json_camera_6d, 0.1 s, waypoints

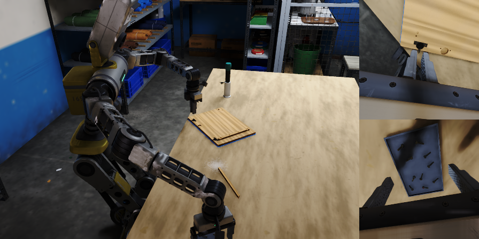R 105 391 995, 3 86 51, -94 20 -27, 110. L 73 -47 1674, 3 86 51, 46 44 -77, 10. Base. Camera 888, -4 -86 -51
{"right": {"position": [0.105, 0.391, 0.995], "rotation": [0.337, 0.469, -0.816, -0.941, 0.200, -0.274], "gripper": 0.110}, "left": {"position": [0.073, -0.047, 1.674], "rotation": [0.888, -0.255, 0.384, 0.460, 0.438, -0.772], "gripper": 0.010}, "base": [0.000, 0.000, 0.000]}

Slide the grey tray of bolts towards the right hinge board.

{"right": {"position": [0.105, 0.415, 1.008], "rotation": [0.340, 0.465, -0.818, -0.940, 0.202, -0.276], "gripper": 0.110}, "left": {"position": [0.073, -0.047, 1.674], "rotation": [0.890, -0.255, 0.377, 0.454, 0.443, -0.773], "gripper": 0.010}, "base": [0.000, 0.000, 0.000]}
